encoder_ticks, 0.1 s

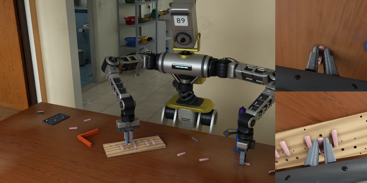R joints 98 26 -124 84 -78 61 10, 493 -145 51, 0 0 -100, 68 -73 0, 12. L joints 91 75 -120 102 -96 61 -66, 375 404 13, 0 0 -100, -100 6 0, 12. Torso joints 374. Base. Camera 1764 563 829, -84 -43 -33, -45 89 -2
3163,2341,642,3004,1156,2742,2161,12,3086,2906,680,3208,952,2746,1299,12,374,0,0,2048

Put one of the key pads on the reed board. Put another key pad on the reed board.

3157,2338,642,2997,1154,2739,2153,10,3086,2906,680,3208,953,2746,1299,9,374,0,0,2048
